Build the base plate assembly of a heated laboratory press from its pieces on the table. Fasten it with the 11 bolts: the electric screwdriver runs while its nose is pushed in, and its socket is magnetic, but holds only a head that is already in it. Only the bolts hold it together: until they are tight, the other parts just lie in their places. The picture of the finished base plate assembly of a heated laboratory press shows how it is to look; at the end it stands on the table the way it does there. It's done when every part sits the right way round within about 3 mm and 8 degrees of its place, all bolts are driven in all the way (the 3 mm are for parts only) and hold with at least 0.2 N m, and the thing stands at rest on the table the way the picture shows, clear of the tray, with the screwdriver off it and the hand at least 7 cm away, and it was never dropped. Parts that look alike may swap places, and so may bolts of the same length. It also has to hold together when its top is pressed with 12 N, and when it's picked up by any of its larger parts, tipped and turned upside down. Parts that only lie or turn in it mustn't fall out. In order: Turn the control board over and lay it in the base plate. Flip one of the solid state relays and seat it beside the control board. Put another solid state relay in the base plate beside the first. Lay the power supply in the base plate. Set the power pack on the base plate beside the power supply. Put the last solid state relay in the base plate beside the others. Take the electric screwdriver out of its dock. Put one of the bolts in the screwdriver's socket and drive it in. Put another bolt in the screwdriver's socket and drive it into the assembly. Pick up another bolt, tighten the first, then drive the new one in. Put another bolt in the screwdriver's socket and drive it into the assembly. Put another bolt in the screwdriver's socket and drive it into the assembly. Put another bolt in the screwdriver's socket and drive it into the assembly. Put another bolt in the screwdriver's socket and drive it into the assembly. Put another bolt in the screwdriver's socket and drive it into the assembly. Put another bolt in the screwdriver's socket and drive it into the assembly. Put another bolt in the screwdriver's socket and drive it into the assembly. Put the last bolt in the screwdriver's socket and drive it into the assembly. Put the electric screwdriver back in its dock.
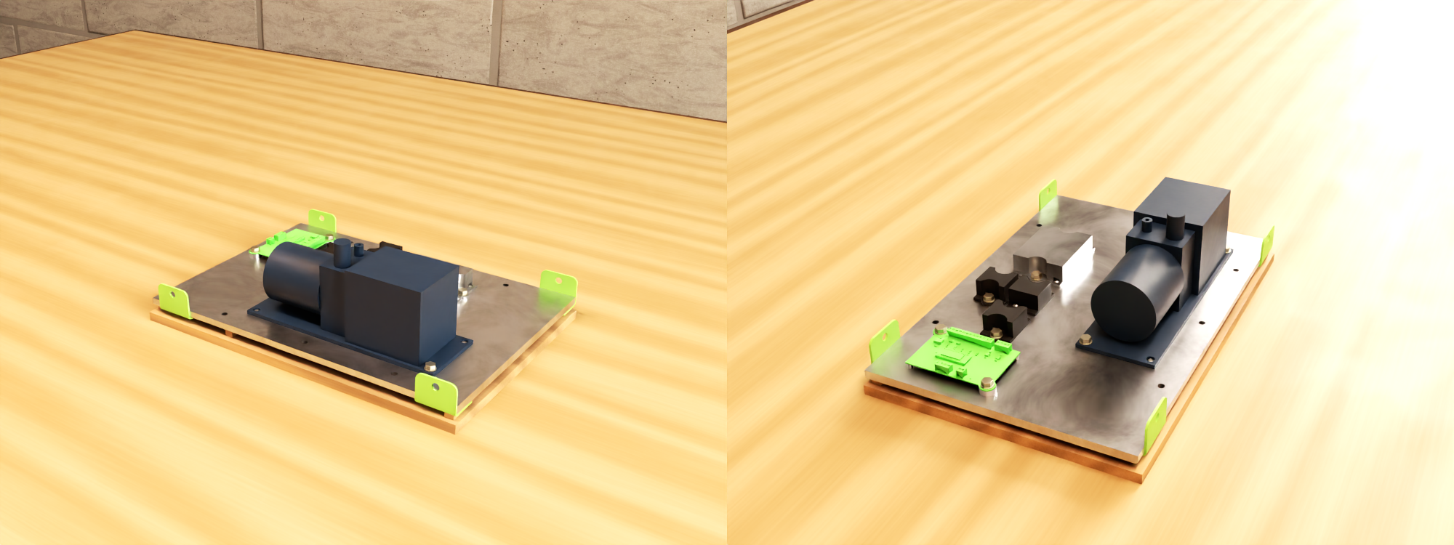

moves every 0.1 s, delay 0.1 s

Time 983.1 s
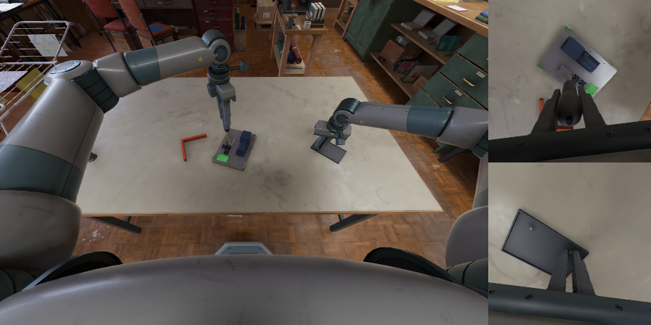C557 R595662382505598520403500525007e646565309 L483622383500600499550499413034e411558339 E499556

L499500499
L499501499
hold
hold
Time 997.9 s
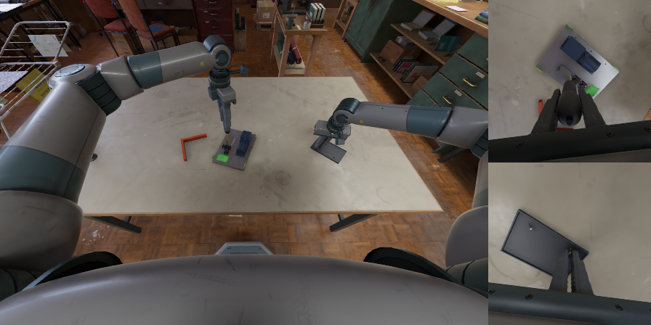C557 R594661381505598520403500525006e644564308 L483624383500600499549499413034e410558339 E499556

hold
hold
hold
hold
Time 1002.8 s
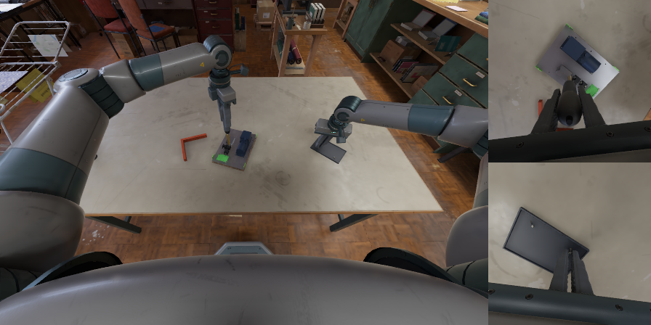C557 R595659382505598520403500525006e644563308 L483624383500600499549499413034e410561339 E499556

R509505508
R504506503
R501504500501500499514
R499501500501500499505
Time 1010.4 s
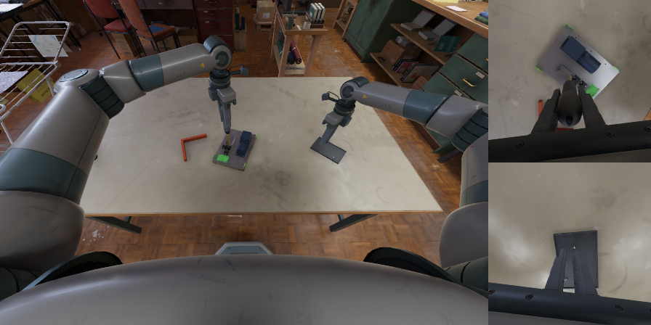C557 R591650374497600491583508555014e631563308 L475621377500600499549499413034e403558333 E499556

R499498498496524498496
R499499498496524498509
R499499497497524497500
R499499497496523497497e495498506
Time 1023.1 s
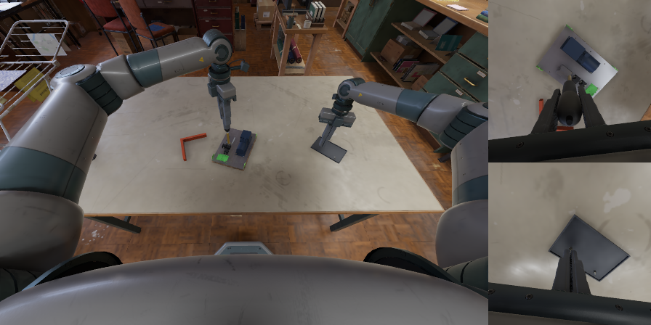C557 R597656380493598481598503479001e637567318 L484621383500600499550499413034e412560339 E499556

R478483495505484514500 L499456498
R478489495507483514500 L500453498
R478493496508483515500 L507456496
R478495495508483515500 L518461494500499500500e519469504
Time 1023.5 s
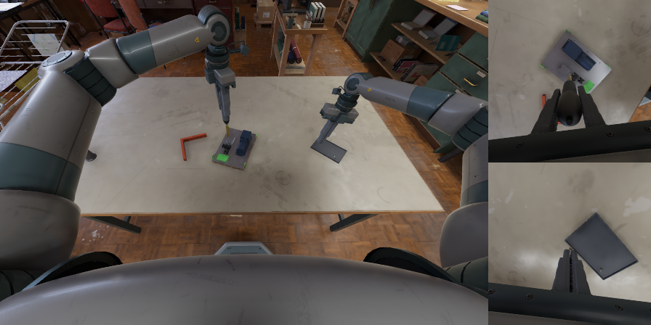C557 R591649379481597484598519497001e641566315 L484608383500600499550499413034e412553339 E499556

R479495496509484514500e506507491 L530471492500498500500e526470506
R479496495509484514500 L538481490
R479495496510484514500 L543488489500498500500
R478498495510484514500 L545493487500498500500
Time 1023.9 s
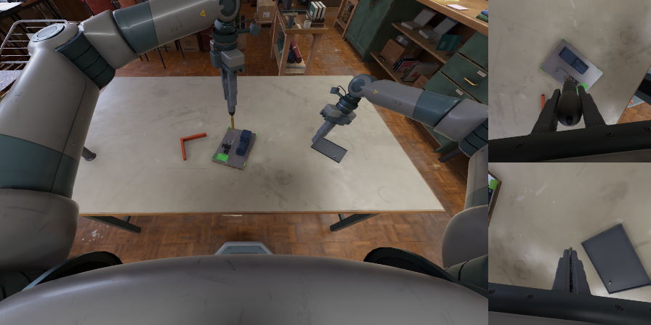C557 R584647378467594489592534519001e644568311 L492596381500600499551499414034e419542341 E499557

R478498495511484513500 L545494487501498499500
R478498495512485513500 L545493487501498499500
R478497495512485513500 L544493487501497499500
R478496495513485513500 L544494486
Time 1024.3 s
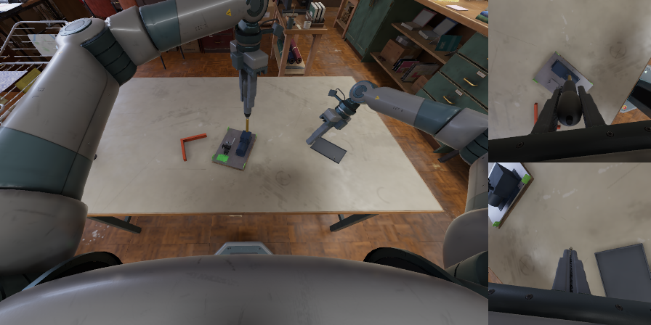C557 R577648376455589492580544540001e646572307 L508596377500600499553499415034e431542343 E499556

R478495496513486512500 L545495486500498500500
R478496496514486512500 L547495486500498500500
R478496496514486512500 L546495487500497499500
R479496496515486512500 L544495487
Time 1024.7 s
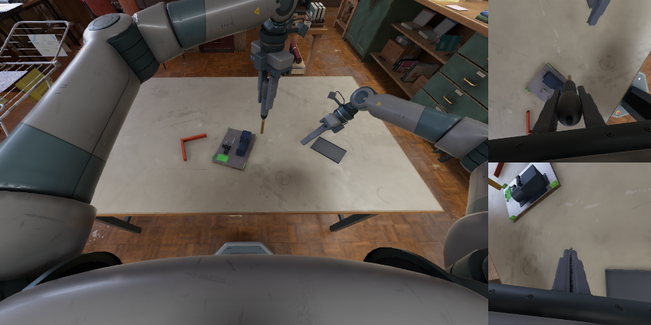C557 R569647375443582496565548559001e648576304 L523595373500600499555499417034e445540344 E499556

R479496495515487512500 L538496489501498499500
R479495495516488512500 L532496491
R479495495516488512500 L524496493
R479495495516488511500 L516497495500499500500
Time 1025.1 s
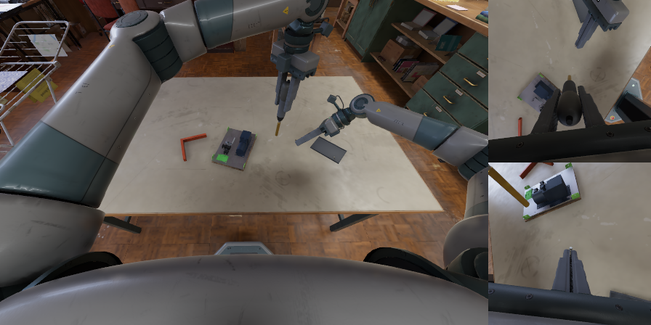C557 R563646374432574500547544576001e648580300 L537594370501600499558499418034e457539343 E499556

R479495495517488511500 L509497496
R479495495517489511500
R479495495518490511500 L500501498
R479494494518490511500 L499506498
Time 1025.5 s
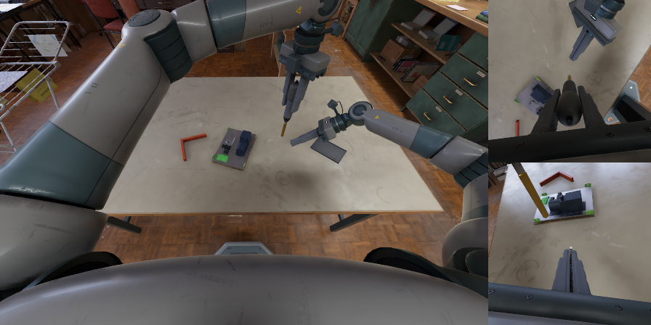C557 R556645372423564503531533589001e649586297 L542594369500600499558499419034e462538342 E499556

R479494494519491511500 L499511498
R479494494519491510500 L499513499
R480494495518492510500e496518494 L499511499
R483495496517493509500 L498507499
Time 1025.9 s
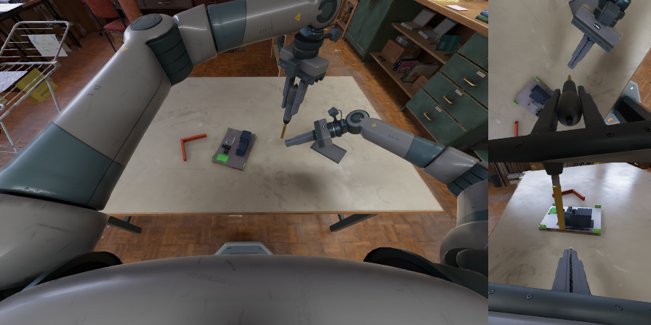C557 R549644371415552506517516597001e648592294 L542597369500600499558499419034e462540343 E499556

R486496497513495507500
R490497497510496505500 L498500499
R493497498506498503500
R496498498 L499500499
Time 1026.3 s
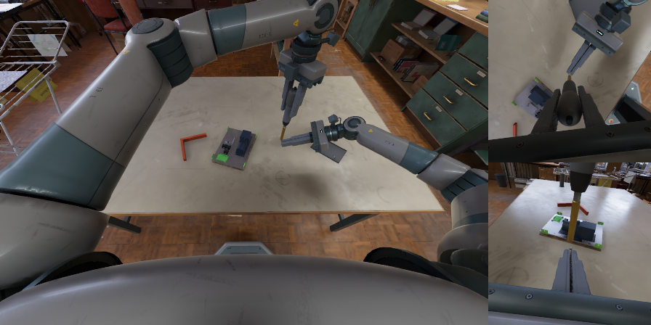C557 R544642370410543508509500600001e647596292 L542599369500600499558499419034e461541343 E499556

hold
L498499499
hold
hold
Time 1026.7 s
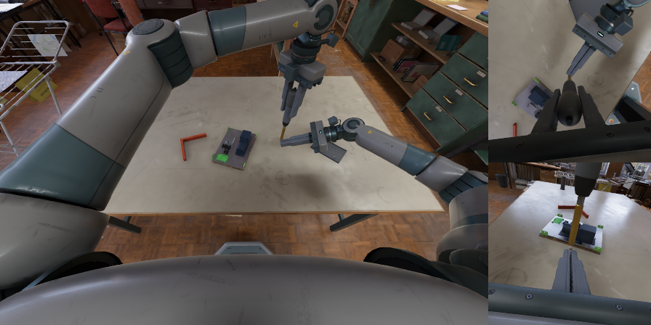C557 R544642370409541509509498600001e647597292 L542599369500600499558499419034e461542343 E499556

hold
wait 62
L499498498500501500500
L499499498500506500500
L500500498501512500500
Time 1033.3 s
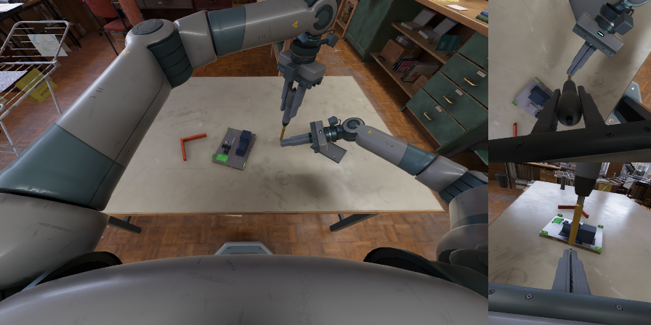C557 R544642370409542509509498600001e647597292 L542599369500600499558499419034e461542343 E499556

L500501499501516500500
R499498499 L500501499501517500500
L499501499500517500500
L498502499500517500500
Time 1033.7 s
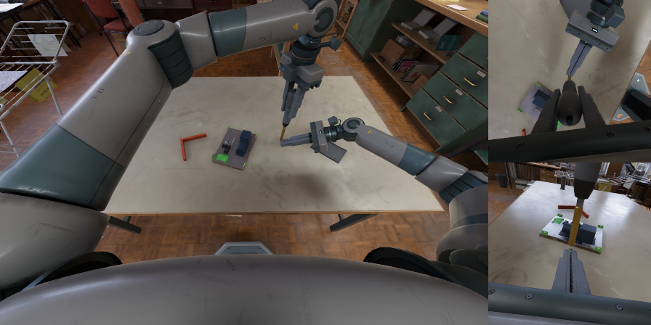C557 R544642370409542509509498600001e647597292 L542600369500600500547500412034e461542343 E499556

L498502499500517500500
L498502499501516500500
L499501498501511500500
L499501498
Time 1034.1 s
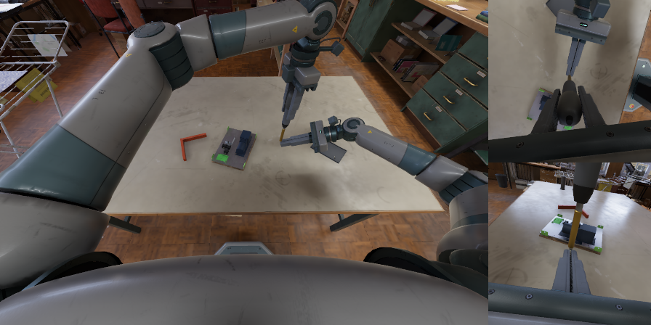C557 R544642370409542509509498600001e647597292 L542601369500600500526500403034e461543343 E499556

L499500499
L499500500
L498500499
L498499497
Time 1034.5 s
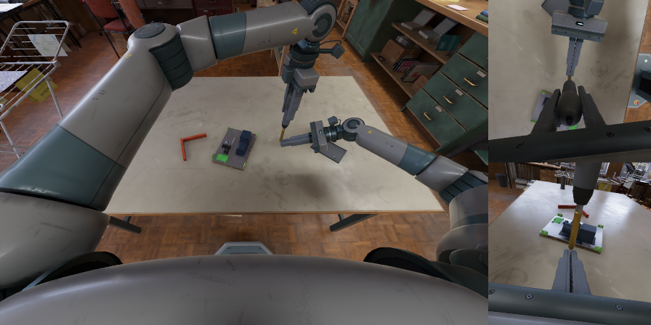C557 R544642370410542509509498600001e647597292 L542602370500600500521500402034e461543343 E499556

L499499496
L501499496
L502499499
L501499500
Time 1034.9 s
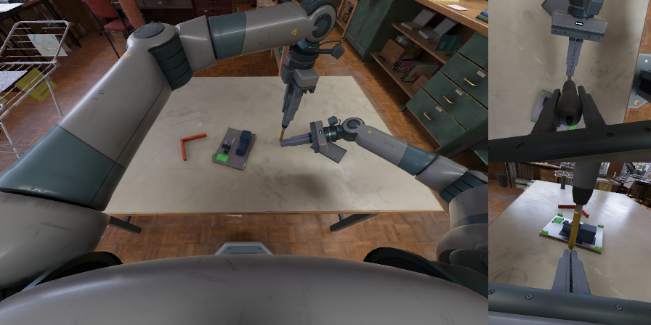C557 R544642370410542509509498600001e647597292 L542602369500600501521501402034e461543343 E499556

L498499501
L496499500
L496498499500500499500
L498498498500501500500
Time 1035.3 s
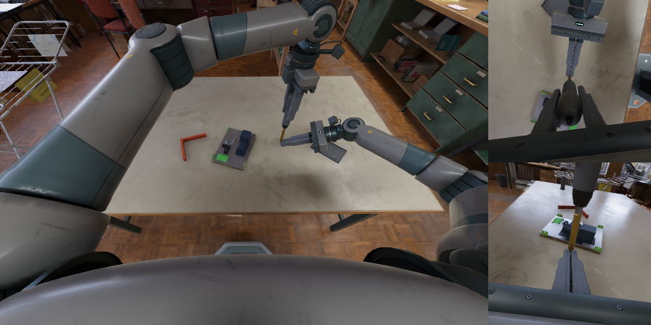C557 R544642370409542509509498600001e647597292 L542602369500600500521501402034e461543343 E499556

L499498498500503500500
L500499498500505501500
L499499498500506500500
L499499498500506500500
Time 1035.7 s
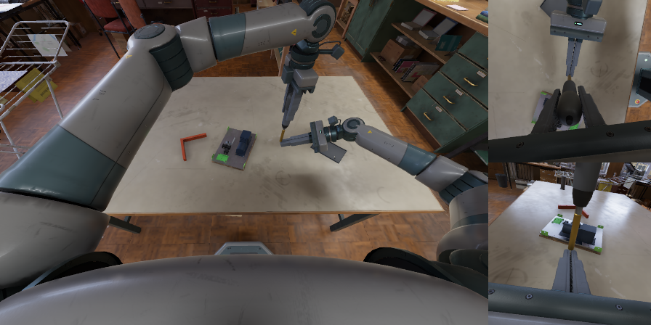C557 R544642370410542509509498600001e647597292 L542602369500600500519500402034e461544343 E499556

hold
hold
hold
hold
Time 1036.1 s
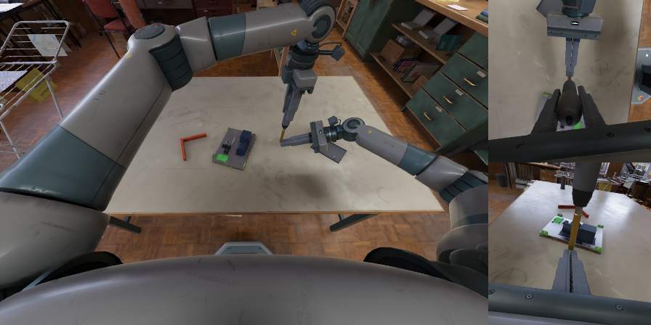C557 R544642370410542509509498600001e647597292 L542603369500600501514501401034e461544343 E499556

hold
hold
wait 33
R499499499501500500514
R499499499501500500508
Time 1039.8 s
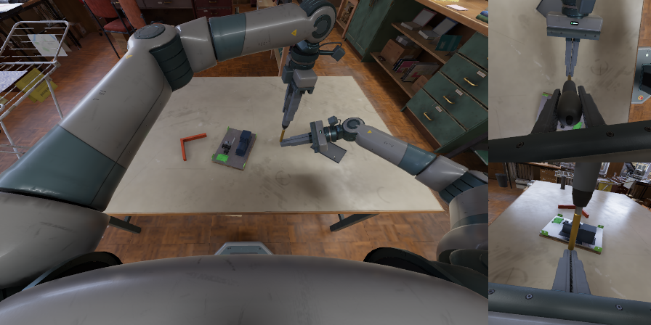C557 R544642370410542509509498600001e647597292 L542603369500600501514501401034e461544343 E499556

hold
R499499499500500500500
hold
hold
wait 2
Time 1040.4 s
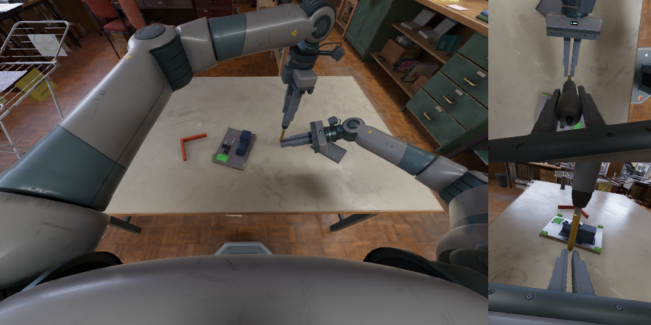C557 R543642370409542509509497600009e647597292 L542603369500600500514500401034e461544343 E499556

hold
hold
hold
hold
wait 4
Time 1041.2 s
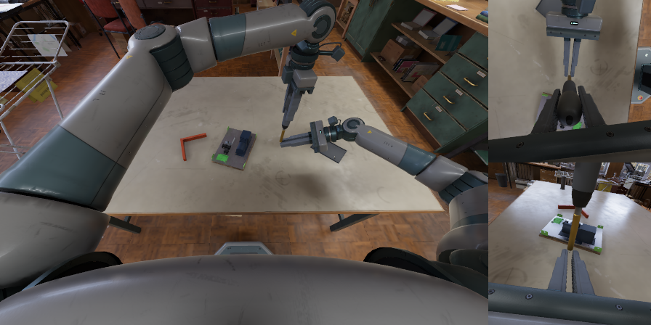C557 R543642370409542509509498600009e647597292 L542603369500600500514500401034e461544343 E499556

hold
hold
hold
hold
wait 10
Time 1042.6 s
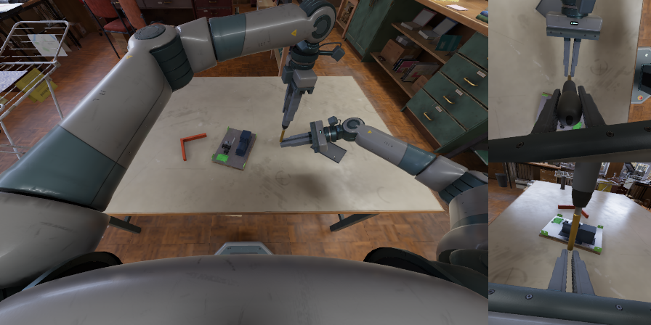C557 R543642370410542509509498600009e647597292 L542603369500600500514500401034e461544343 E499556

R504500498
R511501497501500499500
R519502497503499496500
R523502497507497492500
R525502498510495488500 L497493500
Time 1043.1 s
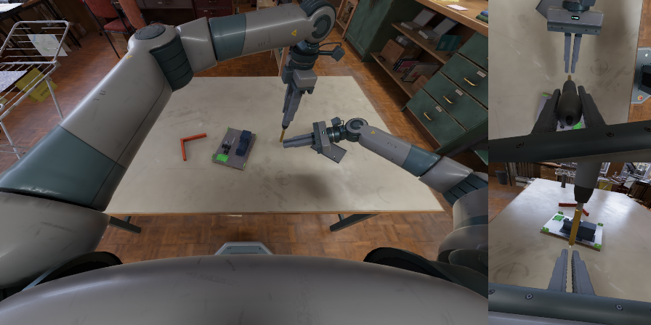C557 R548643369410543509508495600009e648596290 L542603369500600500514500401034e461544343 E499556

R525502498513494485505 L493488501
R525503498514493484500 L482486507
R526503497514492483497 L468490513
R526503498513491483500 L455494519
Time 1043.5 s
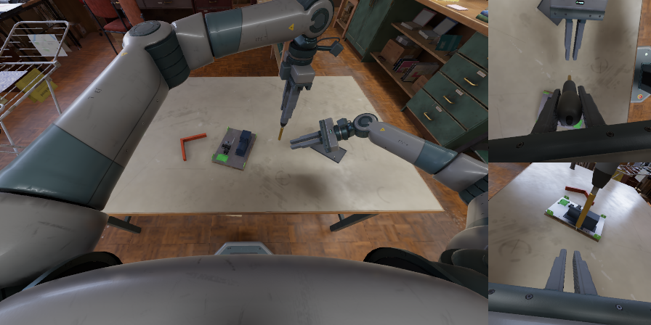C557 R556644369418556511499480598014e652591289 L539600371500600500514500401034e459542343 E499556

R526502499513491482500 L446496523
R526502499512490482500 L442496524499500500500
R527502498512490482500 L441496524
R528501498512489482500 L441497524
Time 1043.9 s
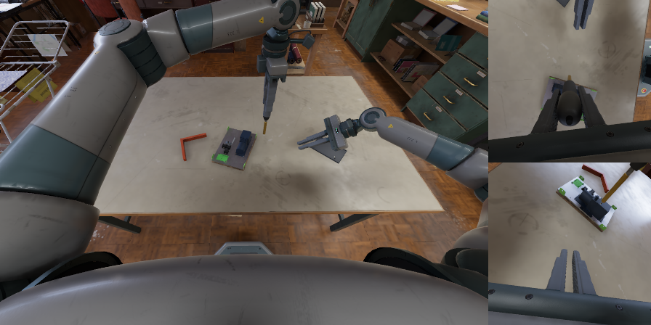C557 R566645369429570512483467593011e655585288 L522599378501600500513500401034e446542344 E499556

R528502498511489482500 L440498524
R527501498510488482500 L440499525
R527502498509488482500 L441499526
R527501498509488482500 L448504524
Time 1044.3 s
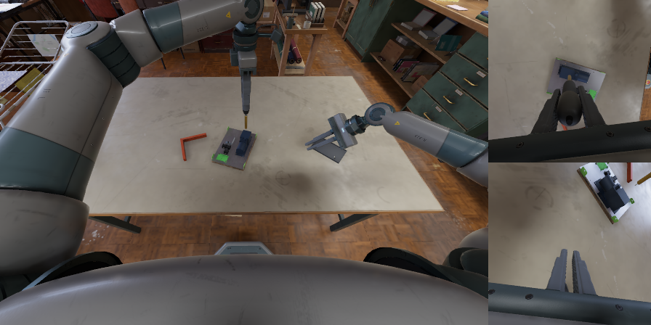C557 R575646369443581513464461585011e657581287 L502599387500600500513499401034e431543343 E499556

R528501498509487482504 L456511520
R528500498508487482500 L469522513
R528500498507487481500 L482530506
R528500498507487481497 L491534502
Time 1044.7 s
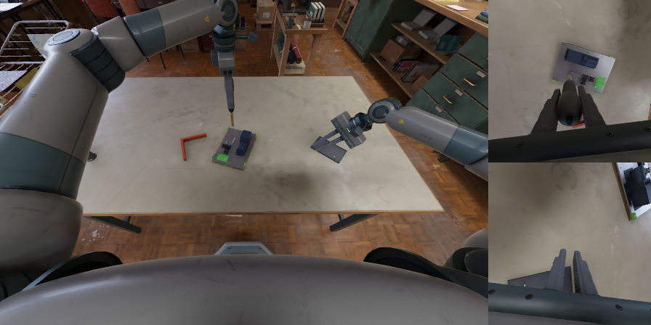C557 R585647369459590515444462573015e658577286 L488604393500600499513499401034e421545342 E499556

R528499498506486481500e501490504 L496536500
R528500498505486482500 L497531499
R527500499505485482500 L498524499500500500500
R527501499504485482500 L499514499
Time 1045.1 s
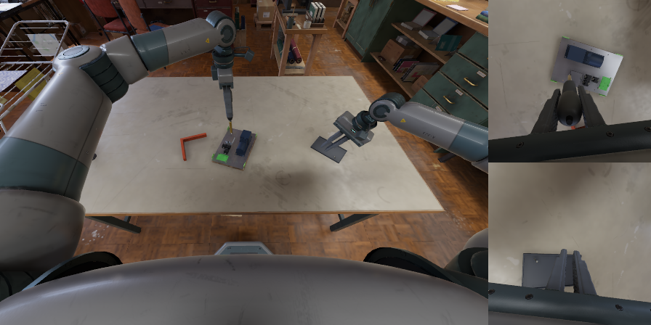C557 R594647369476596517426471560012e659574287 L486616394500600500513500401034e419552342 E499556

R527501498503485481500 L500507499
R528505498502486481504
R527509498502486482500 L500500499
R524516498501488484497
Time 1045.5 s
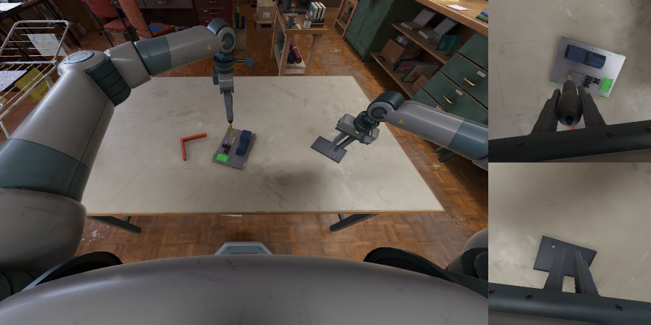C557 R604648369494598518412486545016e659572288 L487619394500600499513499401034e419554342 E499556

R520523497501490487500 L500499499
R513525498501493491500 L499499499
R507523498500496495500
R502514499 L499499498
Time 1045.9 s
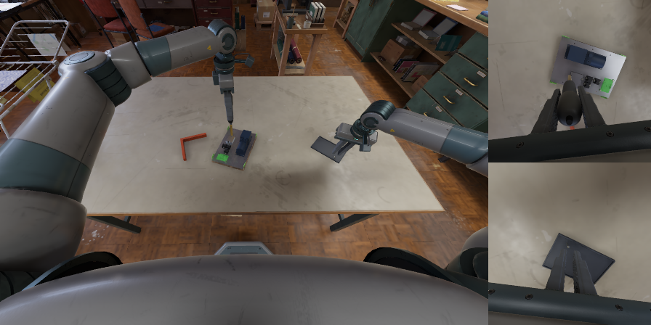C557 R610656368505598519406498534013e658574288 L487619394500600499513499401034e419555342 E499556

R500506499500500499500
hold
hold
hold
R499499499
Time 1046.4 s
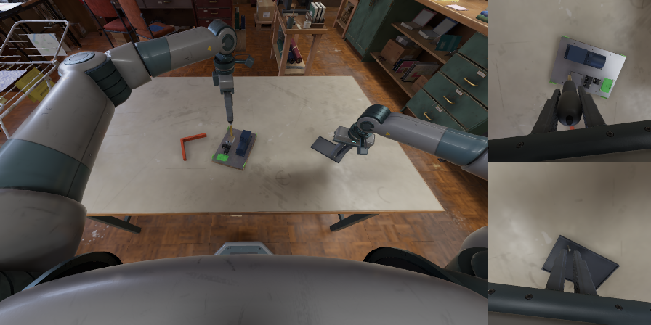C557 R611658368506598519406500534013e658576289 L487620394500600499513499401034e419555342 E499556

hold
L499498499
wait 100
R500500498
R501501498500501499500 L499499499
R501503498 L500499499
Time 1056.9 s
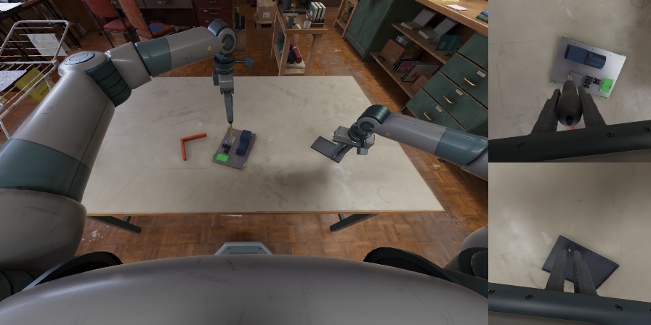C557 R611659368506598519406500534013e658576289 L487620394500600499513499401034e419555342 E499556

R501503499
R500504499 L500499499
R500503500
R499503499
